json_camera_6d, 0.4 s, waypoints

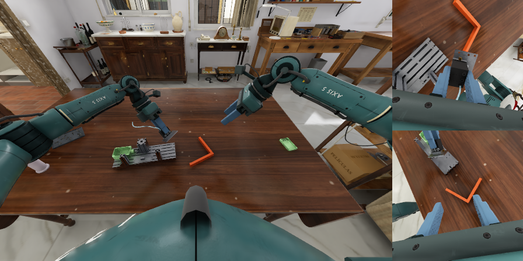R 111 -52 473, -56 50 66, 32 -61 73, 58. L -138 -2 557, 50 75 43, 62 4 -78, 28. Base. Head 0 45. Camera 563, 0 -71 -71
{"right": {"position": [0.111, -0.052, 0.473], "rotation": [-0.763, -0.620, -0.183, 0.318, -0.607, 0.729], "gripper": 0.058}, "left": {"position": [-0.138, -0.002, 0.557], "rotation": [0.608, -0.655, 0.448, 0.620, 0.040, -0.784], "gripper": 0.028}, "base": [0.000, 0.000, 0.000], "head": [-0.001, 0.787]}

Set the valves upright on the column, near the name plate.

{"right": {"position": [0.200, -0.050, 0.474], "rotation": [-0.734, -0.679, -0.032, 0.501, -0.572, 0.650], "gripper": 0.058}, "left": {"position": [-0.148, 0.002, 0.586], "rotation": [0.857, -0.443, 0.263, 0.458, 0.423, -0.782], "gripper": 0.000}, "base": [0.000, 0.000, 0.000], "head": [0.000, 0.787]}
